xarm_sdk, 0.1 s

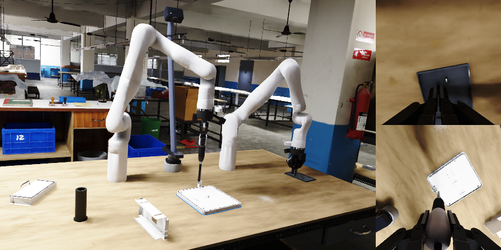R 317 -18 247, 0 1 -100, 87 -50 -1, 34. L 271 655 28, 0 0 -100, 9 100 0, 3. Camera 1456 -725 551, -86 47 -18, 47 88 8
right.set_servo_cartesian([317.2, -18.1, 247.5, -179.7, -0.5, 59.9])
right.set_gripper_position(340)
left.set_servo_cartesian([271.4, 654.7, 28.0, -179.8, -0.1, 175.0])
left.set_gripper_position(26)

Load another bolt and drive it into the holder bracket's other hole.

right.set_servo_cartesian([311.6, -5.9, 248.5, -179.7, -0.5, 59.9])
right.set_gripper_position(0)
left.set_servo_cartesian([271.3, 654.5, 27.3, -179.8, -0.1, 175.0])
left.set_gripper_position(35)
